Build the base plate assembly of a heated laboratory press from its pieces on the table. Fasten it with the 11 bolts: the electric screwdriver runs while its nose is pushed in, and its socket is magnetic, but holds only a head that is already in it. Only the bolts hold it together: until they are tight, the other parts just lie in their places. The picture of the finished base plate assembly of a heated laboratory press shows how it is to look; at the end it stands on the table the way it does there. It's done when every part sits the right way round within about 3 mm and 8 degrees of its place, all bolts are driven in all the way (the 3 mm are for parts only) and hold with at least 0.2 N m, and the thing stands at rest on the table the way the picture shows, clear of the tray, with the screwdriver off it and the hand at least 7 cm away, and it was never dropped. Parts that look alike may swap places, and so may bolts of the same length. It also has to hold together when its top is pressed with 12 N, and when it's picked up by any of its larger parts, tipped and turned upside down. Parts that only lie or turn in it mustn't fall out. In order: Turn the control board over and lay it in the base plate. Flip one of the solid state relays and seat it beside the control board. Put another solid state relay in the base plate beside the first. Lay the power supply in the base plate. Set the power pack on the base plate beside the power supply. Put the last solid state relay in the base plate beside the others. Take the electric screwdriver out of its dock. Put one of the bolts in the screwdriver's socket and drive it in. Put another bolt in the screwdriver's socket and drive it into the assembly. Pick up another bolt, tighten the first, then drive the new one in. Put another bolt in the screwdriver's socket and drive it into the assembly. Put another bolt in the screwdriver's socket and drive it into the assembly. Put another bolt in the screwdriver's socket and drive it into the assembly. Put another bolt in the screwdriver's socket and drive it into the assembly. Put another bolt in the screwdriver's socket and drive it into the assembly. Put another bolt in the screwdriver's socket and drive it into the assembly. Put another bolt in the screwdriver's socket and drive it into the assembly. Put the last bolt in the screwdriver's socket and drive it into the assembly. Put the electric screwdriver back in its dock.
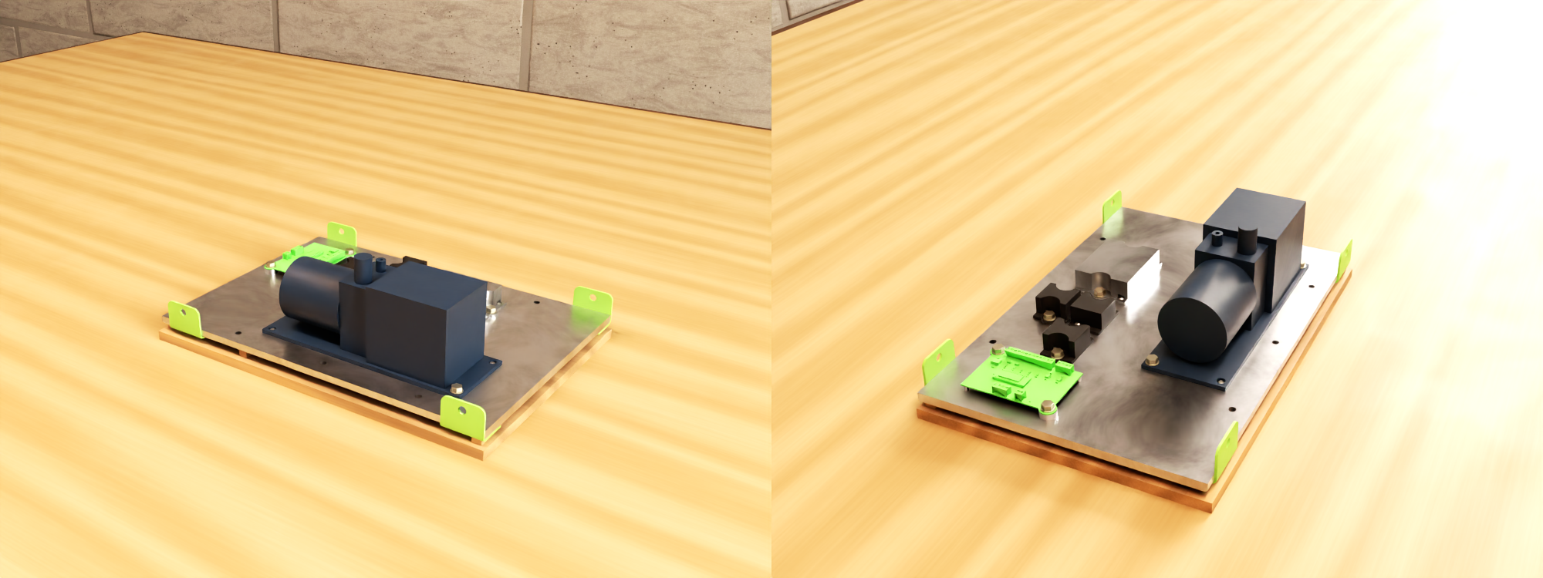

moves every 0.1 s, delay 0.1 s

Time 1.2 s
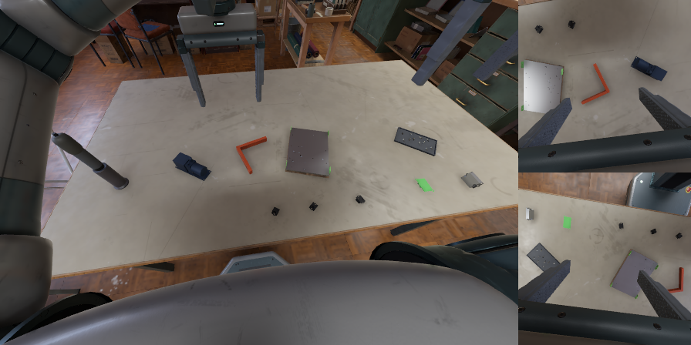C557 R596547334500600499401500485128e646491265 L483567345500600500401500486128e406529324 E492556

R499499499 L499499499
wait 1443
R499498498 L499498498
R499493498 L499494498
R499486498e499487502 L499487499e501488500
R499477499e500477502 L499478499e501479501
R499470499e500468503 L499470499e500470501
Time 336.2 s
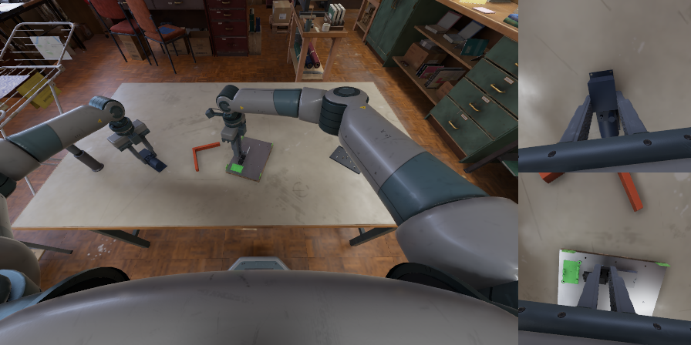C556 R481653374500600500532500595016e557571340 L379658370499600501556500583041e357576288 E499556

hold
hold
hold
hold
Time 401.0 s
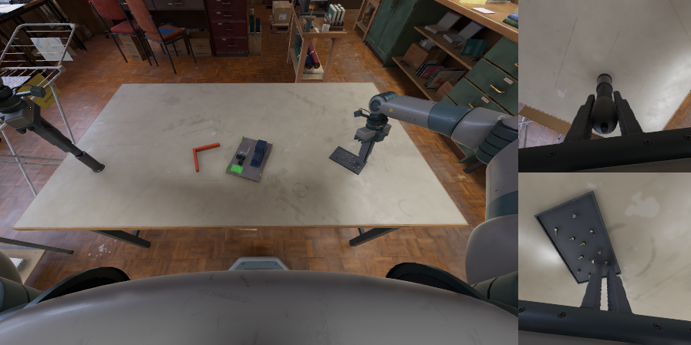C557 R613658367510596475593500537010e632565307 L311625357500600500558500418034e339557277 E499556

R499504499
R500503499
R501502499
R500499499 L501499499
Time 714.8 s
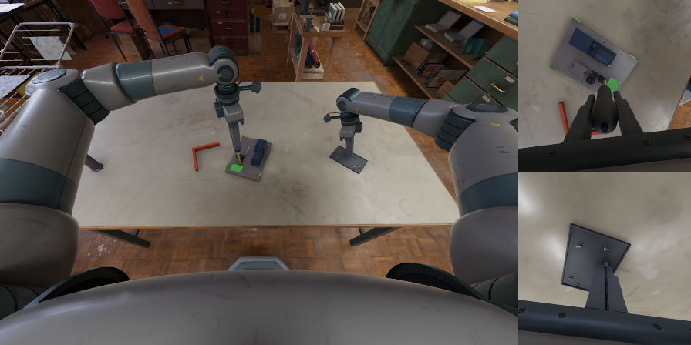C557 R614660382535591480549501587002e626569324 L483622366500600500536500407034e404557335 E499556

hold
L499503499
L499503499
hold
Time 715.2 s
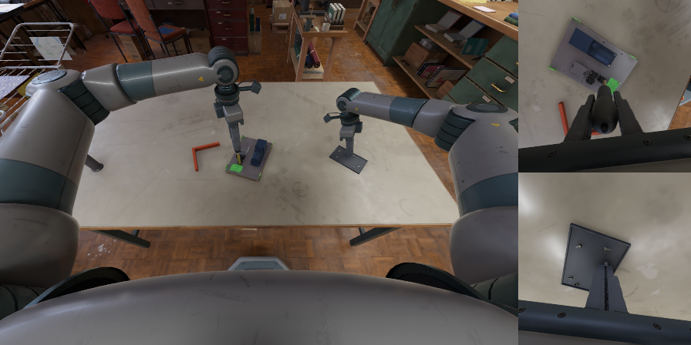C557 R614660382535591480549501587002e626569324 L483622366500600500536500407034e404558335 E499556

L499503499
L499504499
hold
hold
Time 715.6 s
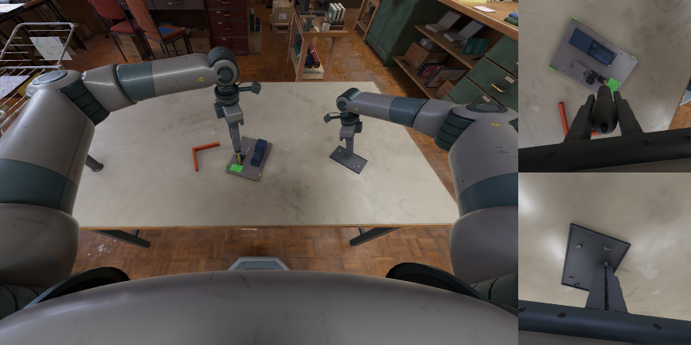C557 R614660382535591480549501587002e626569325 L483623366500600500537500407034e404558335 E499556

hold
hold
L499504499
hold
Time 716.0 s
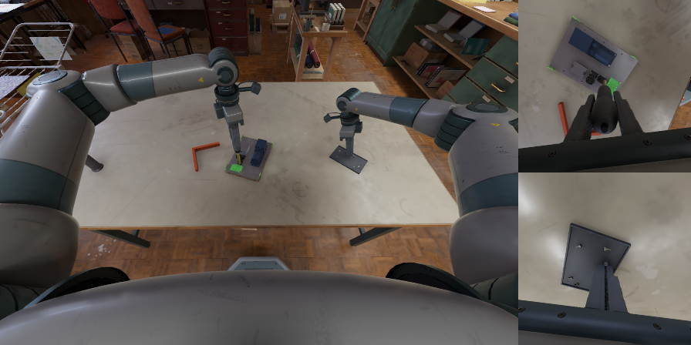C557 R614660382535591480549501587002e626569325 L483623366500600500537500407034e404558335 E499556

hold
hold
hold
L500504499
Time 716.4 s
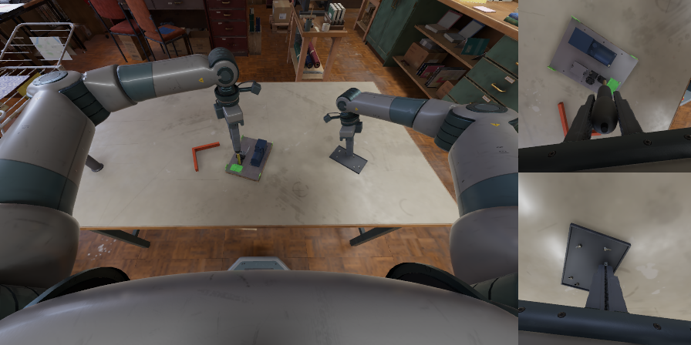C557 R614660382535591480549501587002e626569325 L483623366500600500537500407034e404558335 E499556

hold
hold
hold
hold
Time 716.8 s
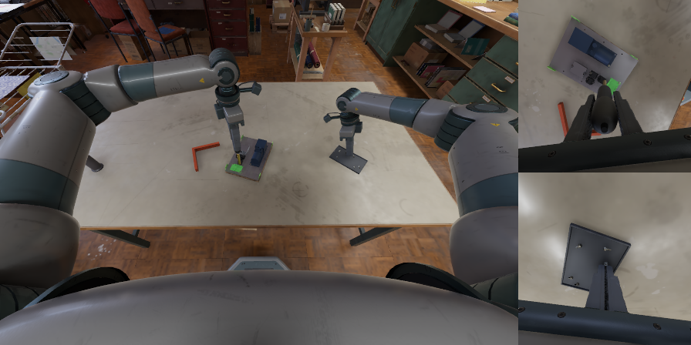C556 R614660382535591480549501587002e626569325 L483623366500600500537500407034e404558335 E499556

hold
L499504499
hold
hold
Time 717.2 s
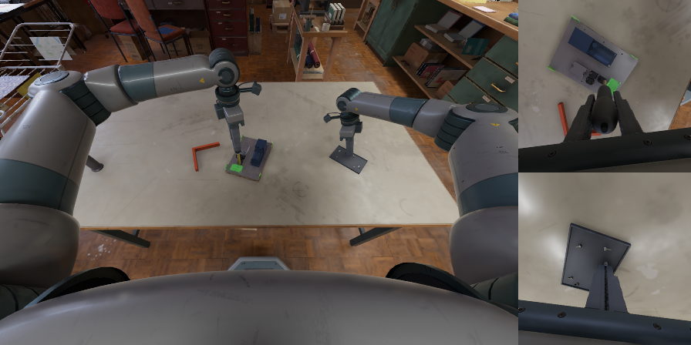C557 R614660382535591480549501587002e626569325 L483624366500600500536500407034e404558335 E499556

hold
hold
hold
hold
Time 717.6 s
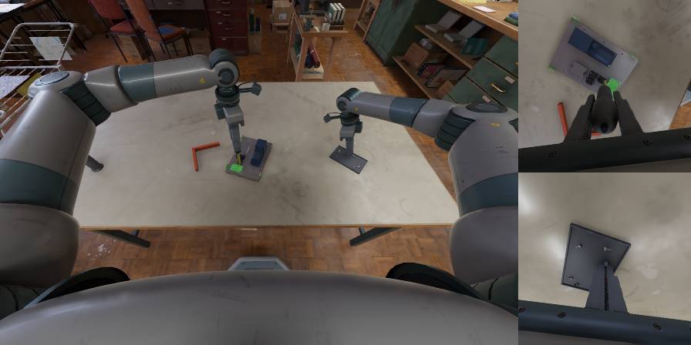C557 R614660382535591480549501587002e626569325 L483624366500600500536500407034e404558335 E499556

hold
hold
hold
hold
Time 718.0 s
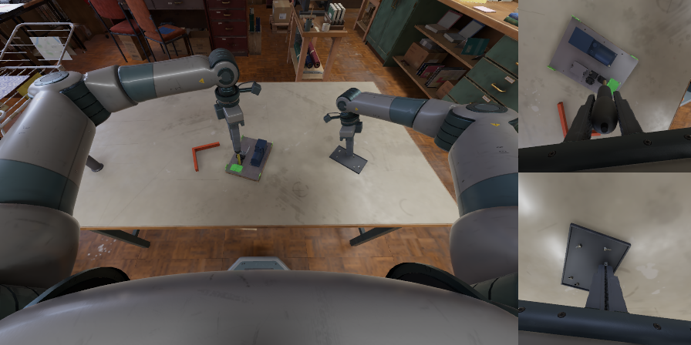C557 R614660382535591480549501587002e626569325 L483624366500600500537500407034e404558335 E499556

hold
Le502526498
hold
hold
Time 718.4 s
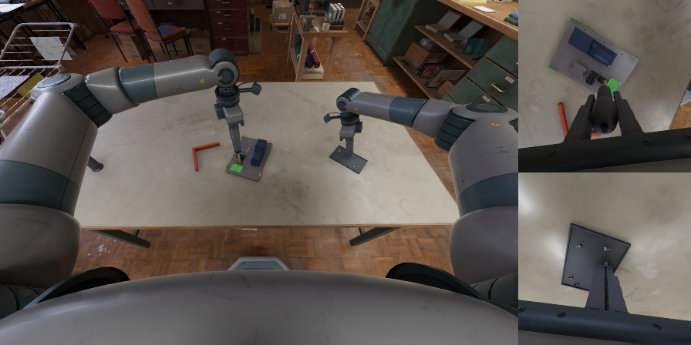C556 R614660382535591480549501587002e626569325 L483624366500600500537500407034e404559335 E499556

L499503499
hold
hold
hold
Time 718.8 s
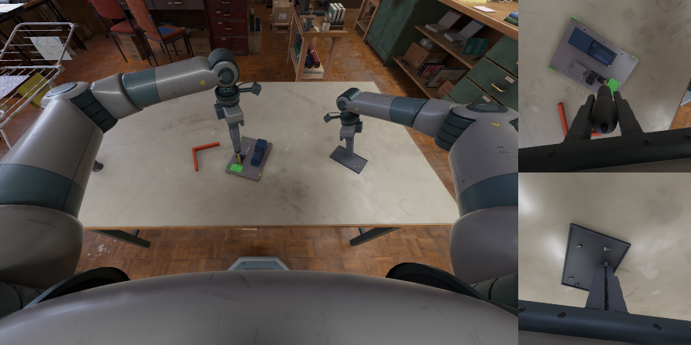C557 R614660382535591480549501587002e626569325 L483624366500600500537500407034e405564335 E499556

hold
hold
hold
hold
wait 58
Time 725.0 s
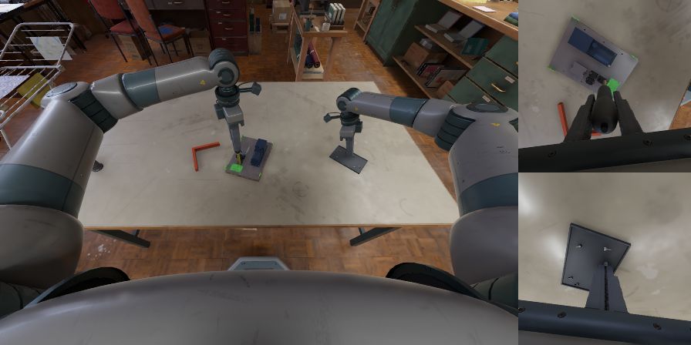C556 R614660382535591480549501587002e626569325 L483624366500600500537500407034e405564335 E499556

hold
hold
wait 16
R499496499501500500490 L499501498
R499488500 L499495498
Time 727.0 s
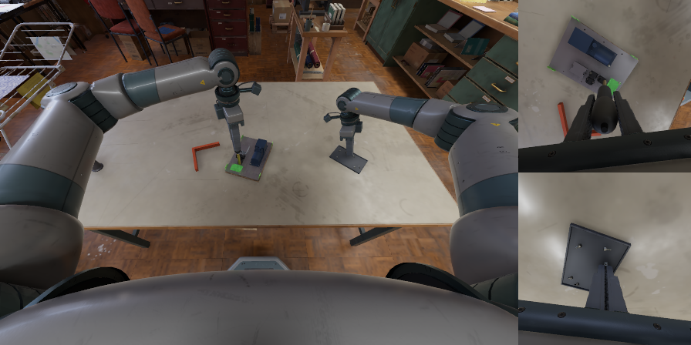C556 R614660382535591480549501587002e626569325 L483624366500600500537500407034e405564335 E499556

R496479499501500502500 L499485499
R489471497501499507500 L499471499
R481469494501498512500 L499455499
R473473492502496516500 L501443498e504462504
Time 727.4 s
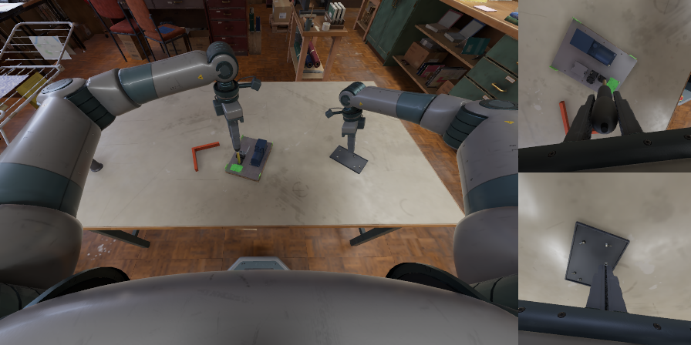C557 R610657385533592481547501588001e627568326 L481622367500600500538500407034e403564335 E499556

R467480491502496520500e517494487 L508441498500499500500e509452505
R463489490503495521500 L522447499500498500500
R462495490503495522500 L538460500500496500500
R461496491504495523500 L552473501500495500500
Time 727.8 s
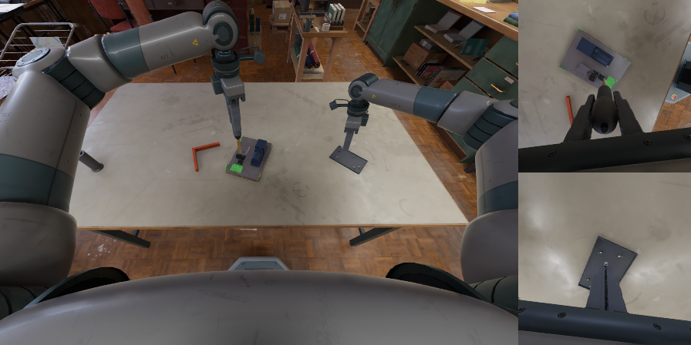C556 R601648379512598485542508590001e635563319 L487601366500600500538500407034e407549337 E499556

R461497491505495523500 L559485501500493500500
R461498490505495523500 L561492500500493500500
R461498490506495522500 L561493500501493499500
R462496491506495522500 L562493499501493499500
